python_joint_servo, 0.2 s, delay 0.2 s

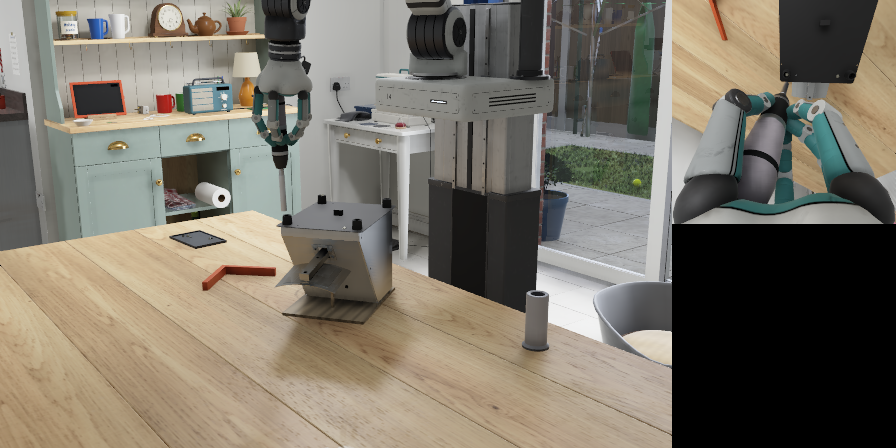R joints -22 33 93 -8 57 -46, 593 184 360, -1 -13 -99, 31 94 -12, 17, tips 0 -32 149, 15 -3 146, 6 5 140, -5 9 141, -17 3 145. Torso joints 835. Base. Camera 1339 1481 571, -54 -81 -24, -83 56 -2
arm.servo_j([-0.380, 0.571, 1.627, -0.132, 0.999, -0.798])
arm.gripper.move(0.017)
arm.move_thumb(0.000, -0.032, 0.149)
arm.move_index(0.015, -0.003, 0.146)
arm.move_middle(0.006, 0.005, 0.140)
arm.move_ring(-0.005, 0.009, 0.141)
arm.move_little(-0.017, 0.003, 0.145)
torso.move(0.835)
base.move(0.000, 0.000, 0.000)

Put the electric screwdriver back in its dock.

arm.servo_j([-0.385, 0.535, 1.714, -0.162, 0.939, -0.768])
arm.gripper.move(0.002)
arm.move_thumb(-0.001, 0.003, 0.131)
arm.move_index(0.002, -0.003, 0.138)
arm.move_middle(-0.004, -0.003, 0.132)
arm.move_ring(0.004, -0.005, 0.130)
arm.move_little(0.008, -0.017, 0.133)
